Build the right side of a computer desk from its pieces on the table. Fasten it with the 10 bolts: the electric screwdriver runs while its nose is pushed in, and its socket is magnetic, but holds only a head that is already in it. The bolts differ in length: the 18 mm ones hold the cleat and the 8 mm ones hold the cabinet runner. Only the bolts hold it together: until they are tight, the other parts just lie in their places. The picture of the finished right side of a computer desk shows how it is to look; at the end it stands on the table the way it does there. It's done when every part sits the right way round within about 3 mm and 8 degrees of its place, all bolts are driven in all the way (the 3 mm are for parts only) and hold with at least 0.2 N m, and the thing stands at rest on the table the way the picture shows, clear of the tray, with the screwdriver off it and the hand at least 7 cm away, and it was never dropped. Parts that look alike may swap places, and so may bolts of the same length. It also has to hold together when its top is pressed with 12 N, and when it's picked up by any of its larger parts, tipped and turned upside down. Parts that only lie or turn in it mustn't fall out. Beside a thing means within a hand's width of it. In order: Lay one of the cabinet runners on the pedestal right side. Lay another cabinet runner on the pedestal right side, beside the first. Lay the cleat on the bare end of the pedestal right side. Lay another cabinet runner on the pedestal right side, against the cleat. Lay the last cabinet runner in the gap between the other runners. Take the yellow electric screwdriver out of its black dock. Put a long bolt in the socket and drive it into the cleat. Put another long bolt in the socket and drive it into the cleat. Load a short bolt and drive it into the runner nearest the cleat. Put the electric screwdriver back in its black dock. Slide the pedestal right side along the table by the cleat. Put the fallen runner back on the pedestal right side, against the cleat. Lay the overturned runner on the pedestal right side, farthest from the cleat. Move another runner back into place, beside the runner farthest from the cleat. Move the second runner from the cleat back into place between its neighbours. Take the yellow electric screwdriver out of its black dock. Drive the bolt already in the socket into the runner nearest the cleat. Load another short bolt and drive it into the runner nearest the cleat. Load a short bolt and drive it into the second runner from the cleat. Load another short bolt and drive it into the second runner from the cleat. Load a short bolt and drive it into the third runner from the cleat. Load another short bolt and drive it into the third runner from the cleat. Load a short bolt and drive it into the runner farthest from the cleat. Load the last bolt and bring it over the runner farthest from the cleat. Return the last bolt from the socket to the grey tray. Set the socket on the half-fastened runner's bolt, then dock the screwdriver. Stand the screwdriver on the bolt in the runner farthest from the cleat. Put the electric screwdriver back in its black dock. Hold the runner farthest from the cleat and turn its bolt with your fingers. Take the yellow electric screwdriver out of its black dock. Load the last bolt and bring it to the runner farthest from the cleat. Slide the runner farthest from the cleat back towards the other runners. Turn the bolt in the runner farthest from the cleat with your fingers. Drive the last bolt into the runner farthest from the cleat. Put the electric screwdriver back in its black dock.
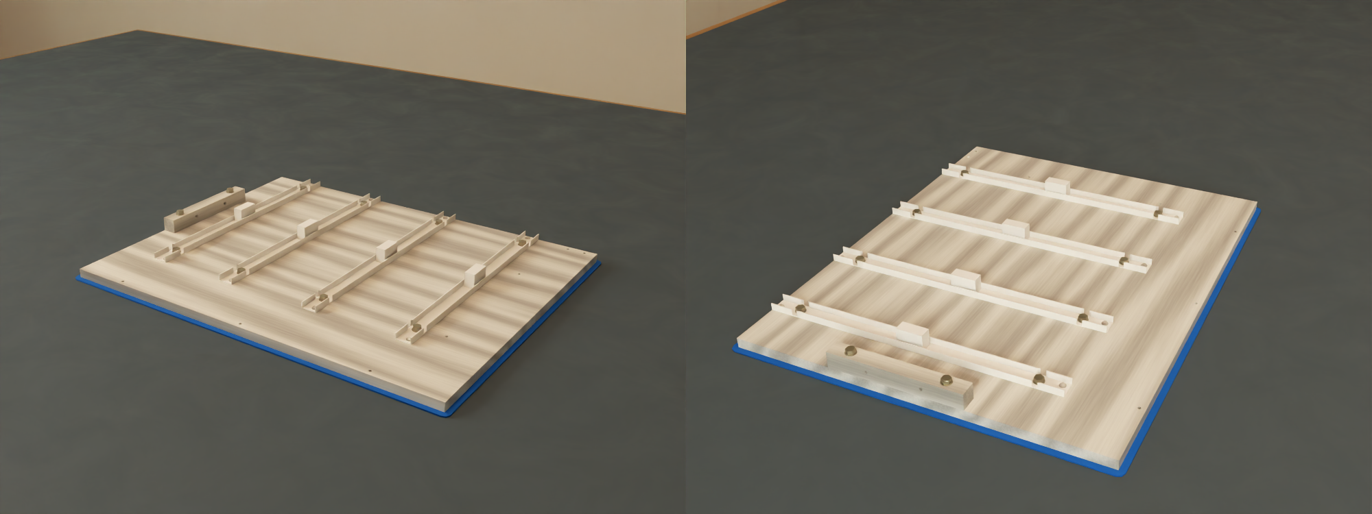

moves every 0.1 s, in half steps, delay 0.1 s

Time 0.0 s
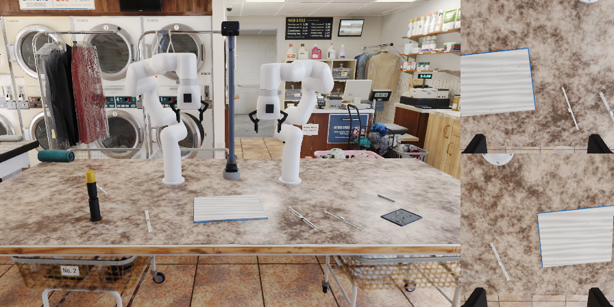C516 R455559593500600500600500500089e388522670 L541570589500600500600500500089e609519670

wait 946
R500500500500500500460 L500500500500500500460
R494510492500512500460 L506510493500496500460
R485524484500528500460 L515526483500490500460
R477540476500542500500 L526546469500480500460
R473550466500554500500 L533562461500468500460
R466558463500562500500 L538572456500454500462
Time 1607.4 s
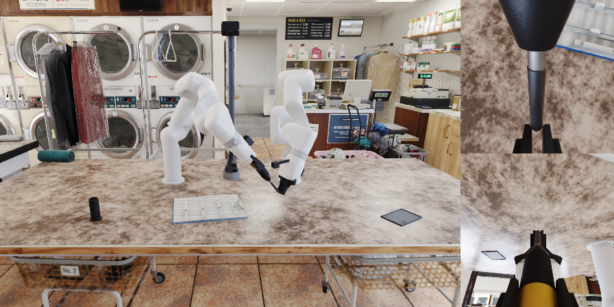C516 R529598556565571528459501591036e458531638 L556631568458589480458500591017e580515662

R497496497502500500500
hold
R500498500
hold
hold
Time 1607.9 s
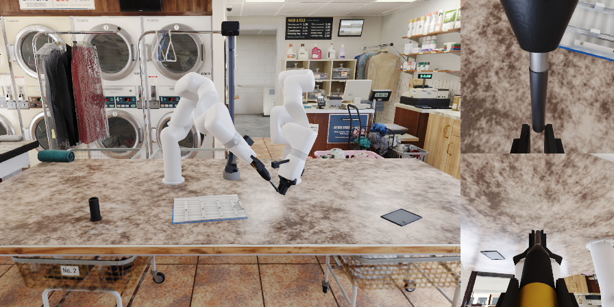C516 R528598555564571529459500591036e458532637 L556631568458589480458500591014e580515662

hold
hold
hold
hold
hold
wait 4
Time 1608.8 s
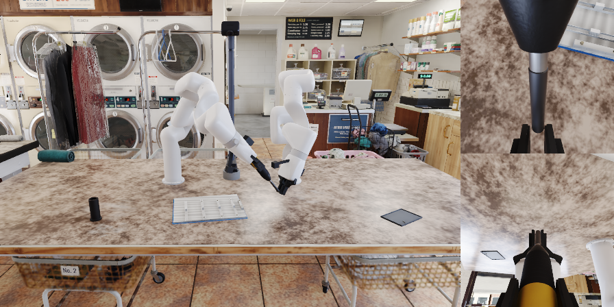C516 R528598555564571529459501591036e458532637 L556631568458589480458500591014e580515662

hold
hold
hold
hold
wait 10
R496496499 L506502501
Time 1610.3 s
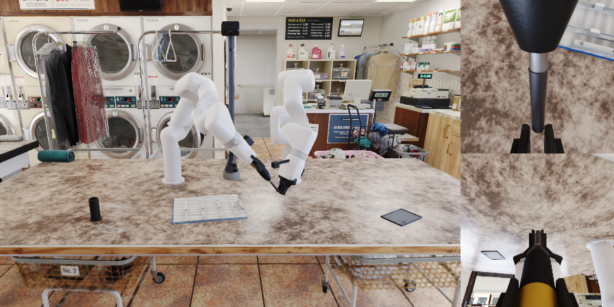C516 R528598555564571529459501591036e458532637 L556631568458589480458500591014e580515662

R483486496498498501500 L520506509
R461478490493496504500 L535508515502498500503
R434480485487492509500 L545506511504490501500
R416492489484486515500 L550504506510478502497
R416496491483486516500e484486513 L554502499516464502500
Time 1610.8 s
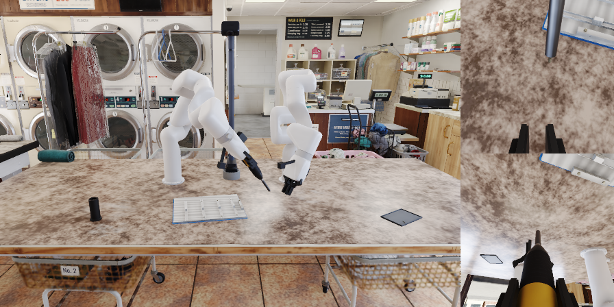C516 R518595553559576527454504589036e455529638 L564633571459589480453498588017e580515663

R428494490486488515500 L548498489522456503500
R446500495489488512500 L554498483525446506500
R458500496492490508500 L560498482525440506500
R455500497492490508500 L563500481526436504500
R442502494491490512500 L558500482526438504500
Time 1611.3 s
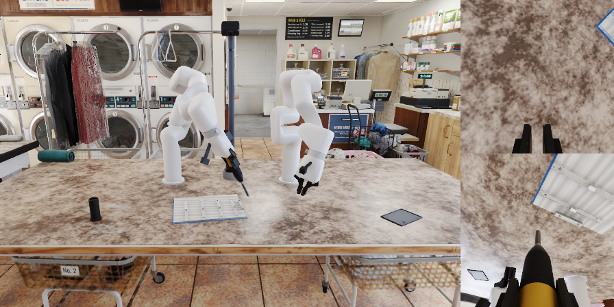C516 R501595552547586523444509582036e451526641 L579633567464591480418479553011e581515661

R422502491488486515500 L558502482525438506500
R408506489485482519500e486490513 L559500480523438506500
R398510489484480521500 L560500482523436506500
R395512490484478523500 L560500482521434505500
R394514488484478523500 L562502483521434505500
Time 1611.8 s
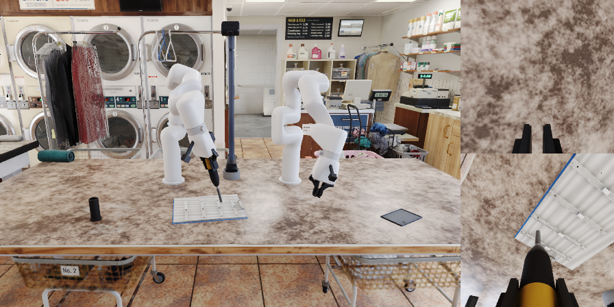C516 R478597549529594516431509571036e447523643 L595633562470594482406468493011e585515654

R398518489486480521500e489492510 L560504482519434505500
R414522491491482520500 L561502480520434503500
R434522492494484517500 L558504482519436505500
R460524496495490511500 L563504481517432504500
R484524498 L558506482516434504500
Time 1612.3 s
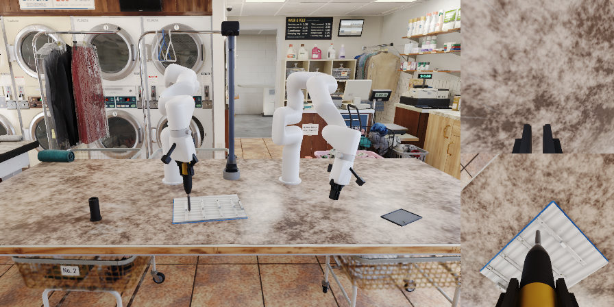C516 R454604546509599509418502558036e444522645 L614634557477596483436472428011e592517646

L558506482516436504500
R502504500 L560508482516434504500
L560506482514432503500
L558506482512434503500e524512477
L560508482512434503500
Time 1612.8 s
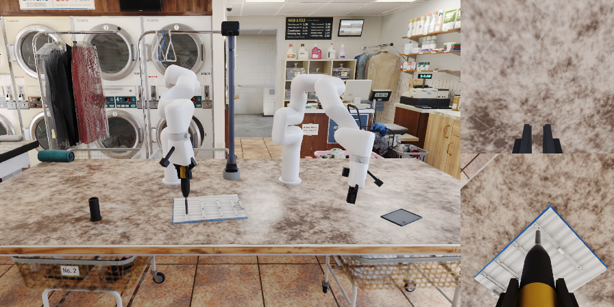C516 R454606546508599509418502558036e444522645 L628636552483597483486481403011e596519640

R500496500 L560510482511432505500
L560508482509432504500
L562510483510432502500
L559510480508434502500
L561512480507432504500
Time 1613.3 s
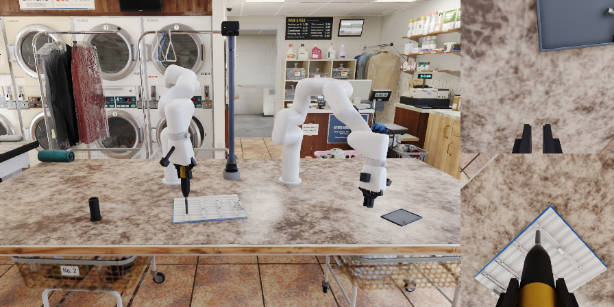C516 R454606546508599509418502558036e444522645 L645638547490598485547491412011e602524633

L563512481505430503500
L561512480505430503500
L557512479506434501500
L561512480504434501500
L556514481501434502500
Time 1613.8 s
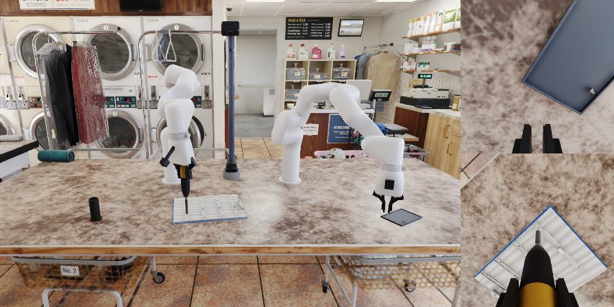C516 R454606546508599509418502558036e444522645 L662641542496599486591497459011e605530623

L560516482501430502500
L558514482500432502500
L556514483500438500500
L544512488500452500500
L528508488500466502500
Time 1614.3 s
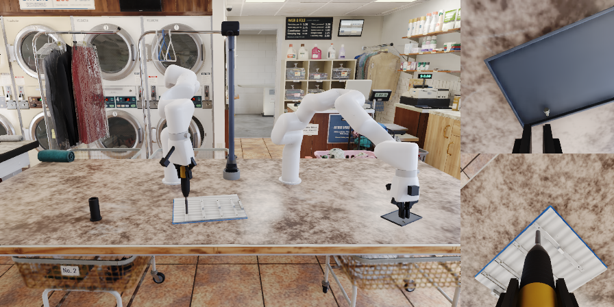C516 R454606546508599509418502558036e444522645 L677645537503599486598500519011e608539614

L516504496500482500500
hold
R500498500500500502500 L498500500
hold
L500500500
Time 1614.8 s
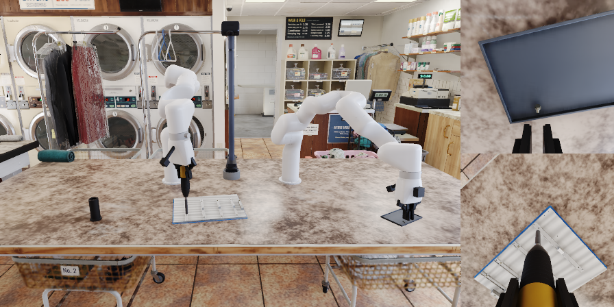C516 R454606546508599509418501558036e445522646 L680646536504599487595500530011e609542612

hold
hold
hold
hold
hold
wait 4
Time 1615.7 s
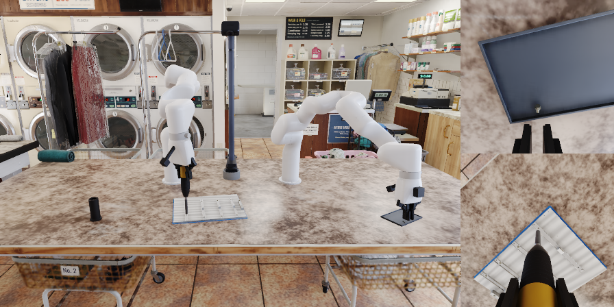C516 R454606546508599509418501558036e445522646 L680646536504599487595500530011e609542612

hold
hold
hold
hold
hold
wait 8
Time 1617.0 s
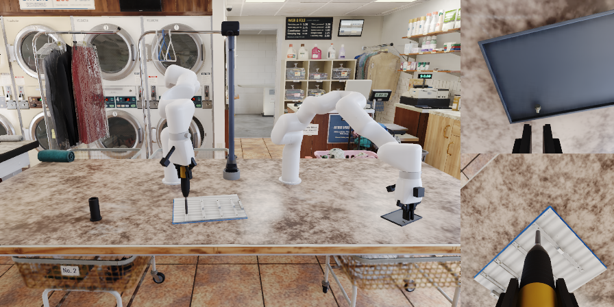C516 R454606546508599509418501558036e445522646 L680646536504599487595500530011e609542612

hold
hold
hold
hold
hold
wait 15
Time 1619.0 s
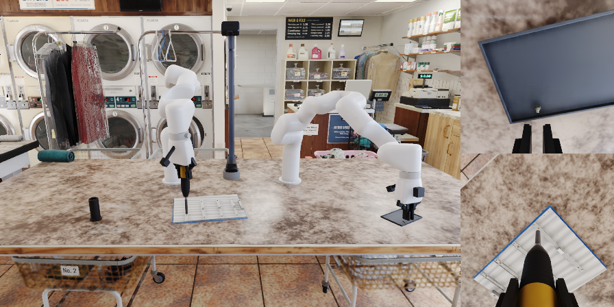C516 R454606546508599509418501558036e445522646 L680646536504599487595500530011e609542612

hold
hold
hold
hold
hold
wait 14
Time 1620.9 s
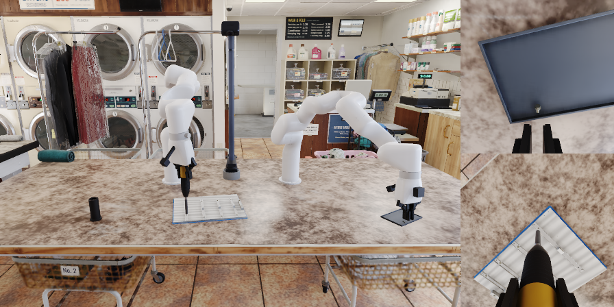C516 R454606546508599509418501558036e445522646 L680646536504599487595500530011e609542612

hold
hold
hold
hold
hold
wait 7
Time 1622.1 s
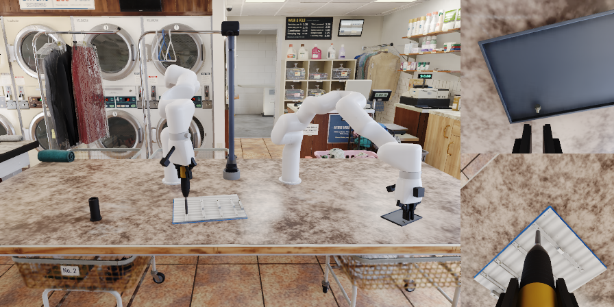C516 R454606546508599509418501558036e445522646 L680646536504599487595500530011e609542612

hold
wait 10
R498502500
R499506498
R498510500
R500508500
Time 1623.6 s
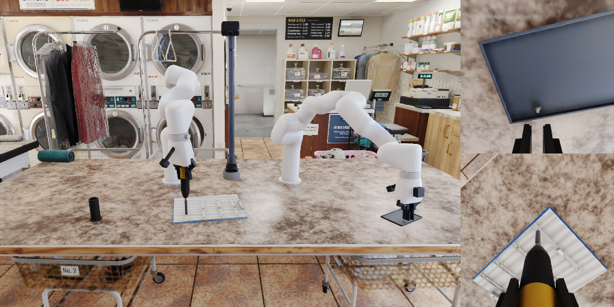C516 R454607546508599509418501558036e445522645 L680646536504599487595500530011e609542612

R498508500
R500506500
R500508500
R500506500
R500504500
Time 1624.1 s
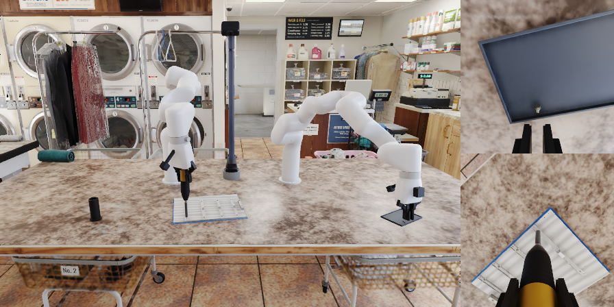C516 R453610546508599509418501558036e446522645 L680646536504599487595500530011e609542612

R498502500
R500500500
hold
hold
hold
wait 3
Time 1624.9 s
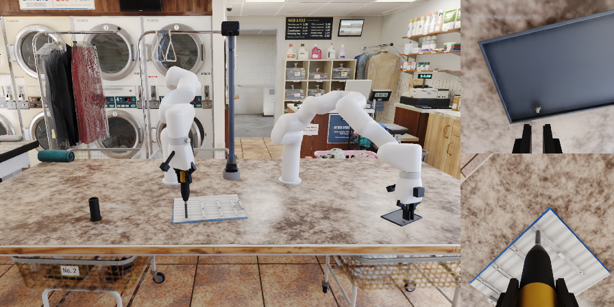C516 R453610546508599509418501558036e446522645 L680646536504599487595500530011e609542612

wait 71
R500500500
R500502500
hold
R500498498
hold
R502498500
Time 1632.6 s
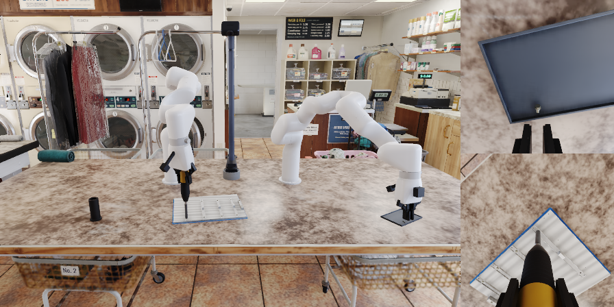C516 R453611546507599509418501558036e446523644 L680646536504599487595500530011e609542612

hold
R500498502
R498498501
R496498501500500498500
R498498500
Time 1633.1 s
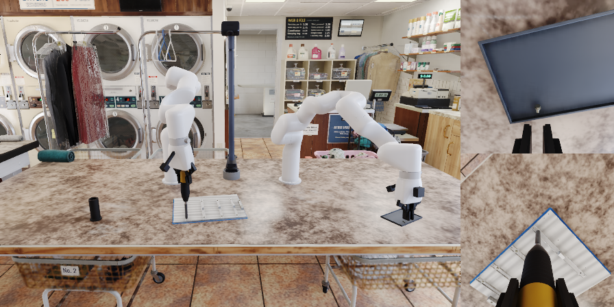C516 R453611546508599509418501558036e446522645 L680646536504599487595500530011e609542612

hold
R502500499
hold
hold
R500500500500500500500
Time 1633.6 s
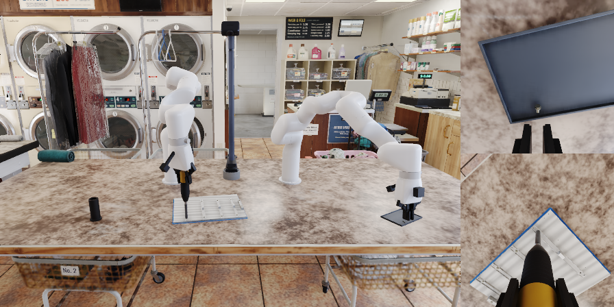C516 R453611546508599509418501558036e446523644 L680646536504599487595500530011e609542612

hold
hold
hold
hold
hold
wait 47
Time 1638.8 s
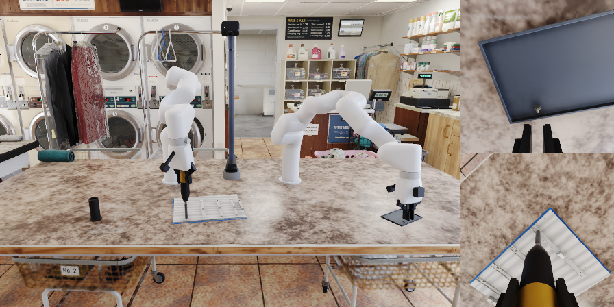C516 R453611546508599509418501558036e446523644 L680646536504599487595500530011e609542612

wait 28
R500502500
R500504500
R500506502
R500506502
R500506502
R500506500
R502508500
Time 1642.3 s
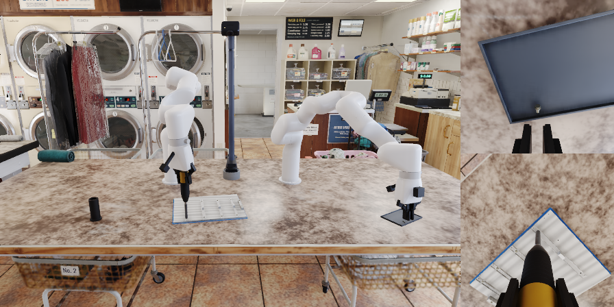C516 R453611546508599509418501558036e446523644 L680646536504599487595500530011e609542612

hold
hold
R500506502
R500508502
hold
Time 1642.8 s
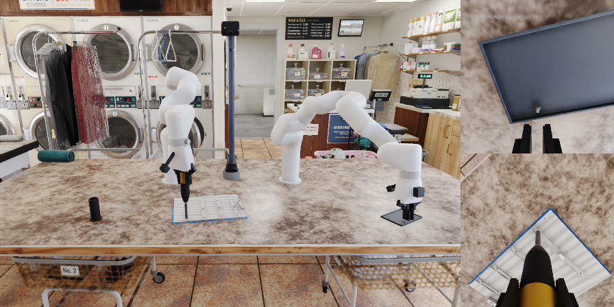C516 R453612546508599509418501558036e446523644 L680646536504599487595500530011e609542612

hold
hold
hold
R501508502
hold
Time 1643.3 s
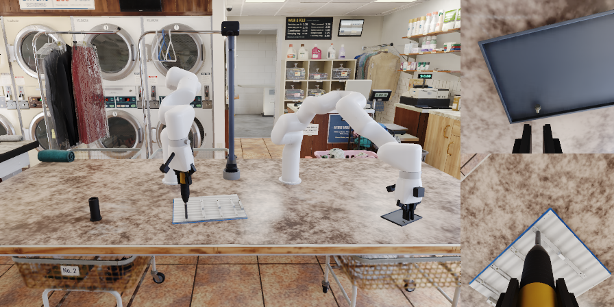C516 R453612546508599509418501558036e446523644 L680646536504599487595500530011e609542612

R500508502
R500508502
hold
R501508502
hold
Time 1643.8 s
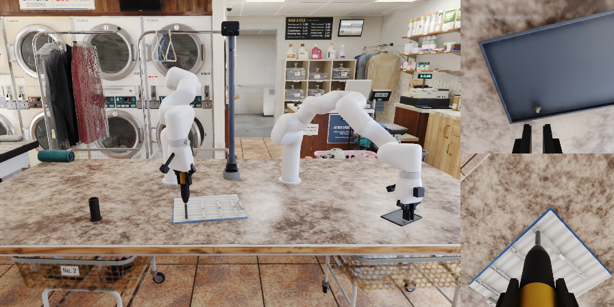C516 R453612546508599509418501558036e446523644 L680646536504599487595500530011e609542612

hold
R500508502
R500510502
hold
hold
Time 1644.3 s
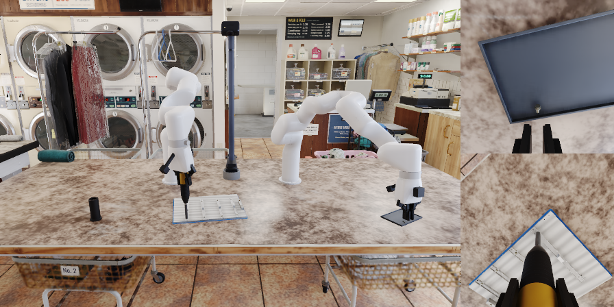C516 R453613546508599509418501558036e446523644 L680646536504599487595500530011e609542612

R501508502
hold
hold
hold
hold
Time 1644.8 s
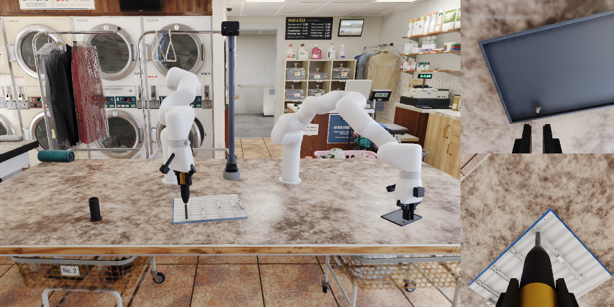C516 R453613546508599509418501558036e446523644 L680646536504599487595500530011e609542612

hold
hold
hold
hold
hold
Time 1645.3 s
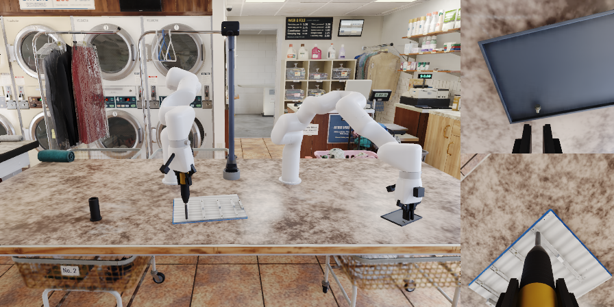C516 R453613546508599509418501558036e446523644 L680646536504599487595500530011e609542612

hold
hold
R501508502
hold
hold
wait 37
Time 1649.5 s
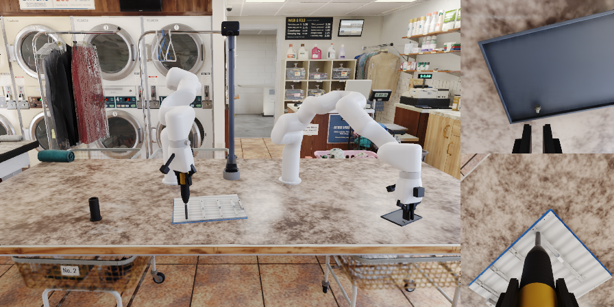C516 R453613546508599509418501558036e447523644 L680646536504599487595500530011e609542612

hold
hold
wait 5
R501498502
R500488502
R500476502
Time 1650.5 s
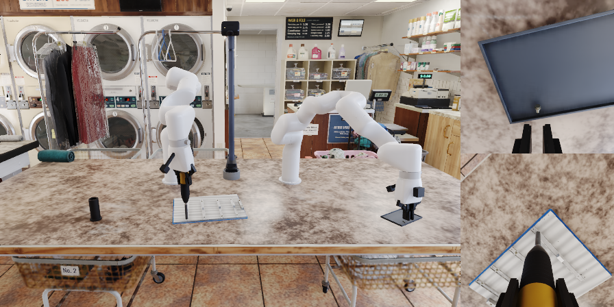C516 R453612546507599509418501558036e446523644 L680646536504599487595500530011e609542612

R500462502
R500460498
R500470498
R500482500
hold
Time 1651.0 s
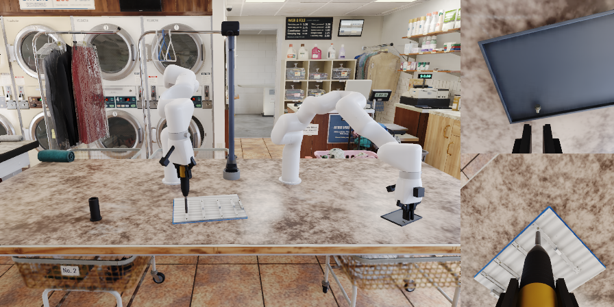C516 R453604546508599509418501558036e443521646 L680646536504599487595500530011e609542612

hold
hold
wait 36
L500502502492500498500
L499506506479502495500
L498510510469502490500
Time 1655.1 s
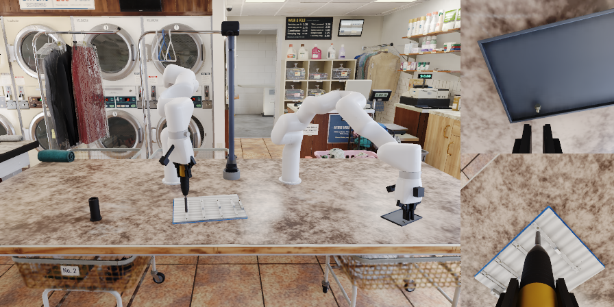C516 R453604546508599509418501558036e443521646 L680646536505599484595500530011e609541612

L496512509468502490500
L496510509469502490500e528480538
L499508512473500491500
L499506506481500493500
L498510501
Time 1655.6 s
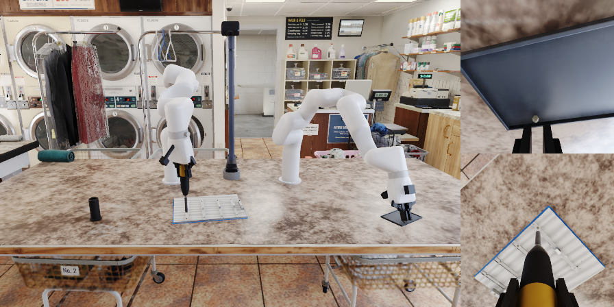C516 R453604546508599509418501558036e443521646 L680649539512590458596500529011e614536621

L502510500
L500508500
L497502497498500500500
L500502500
hold
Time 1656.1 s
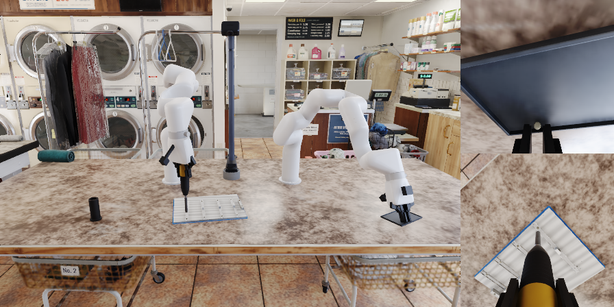C516 R453604546508599509418501558036e443521646 L679650539514588455596500529011e616536622

hold
L500502500500500500496
hold
hold
L502500500500500500497
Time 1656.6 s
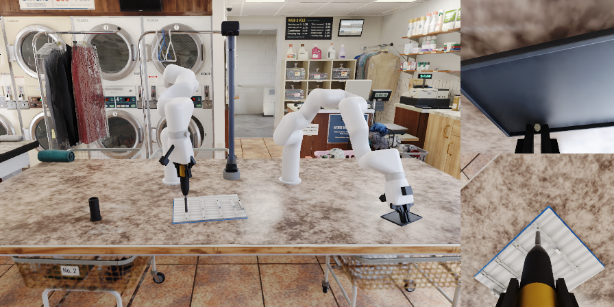C516 R453604546508599509418501558036e443521646 L679651539514588455596500529007e616537622

hold
hold
hold
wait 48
L499500506
L499498514
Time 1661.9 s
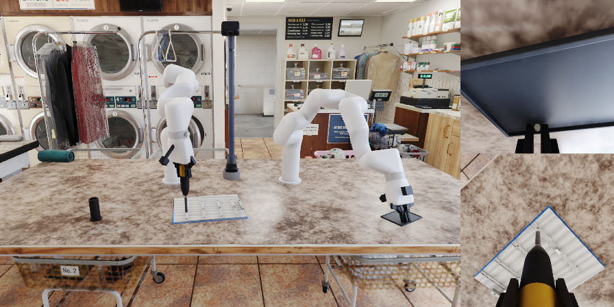C516 R453604546508599509418501558036e443521646 L679651539514588455596500529006e617537622

L502498517
L500500516
L499502512
L500502506500500500504
hold
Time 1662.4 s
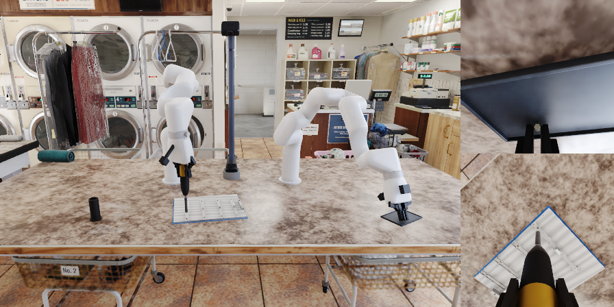C516 R453604546508599509418501558036e443521646 L679651543514588455596500529006e617535625

hold
hold
hold
L500492498504500501500
L501484496507500504500
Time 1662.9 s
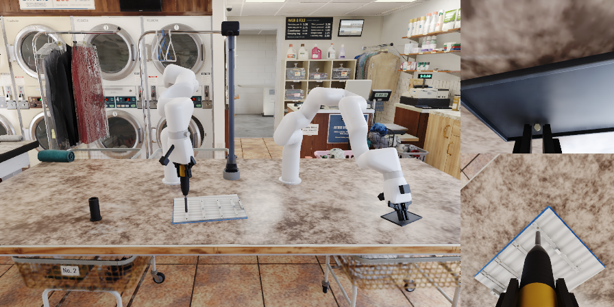C516 R453604546508599509418501558036e443521646 L679651543514588455596500529010e617535625

L502482490513500505500
L504490493523500506500
L501492490523500506500
L504492493519500505500
L504498499514500503500
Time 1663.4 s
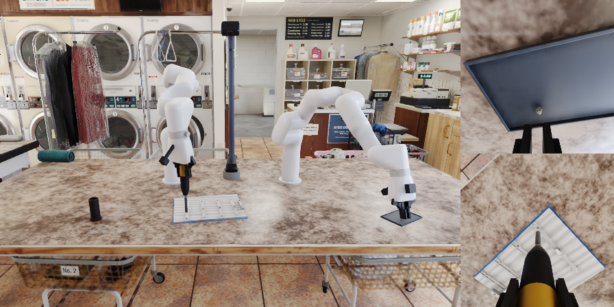C516 R453604546508599509418501558036e443521646 L680647540510595469596500529010e610536619

hold
hold
hold
hold
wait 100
L500506502
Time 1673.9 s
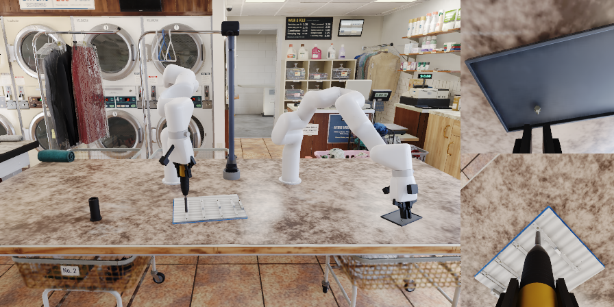C516 R453604546508599509418501558036e443521646 L680647540508596473596500529010e610537617

L500516502
L499520504
L500514500
L500506498500498500500
L498506500
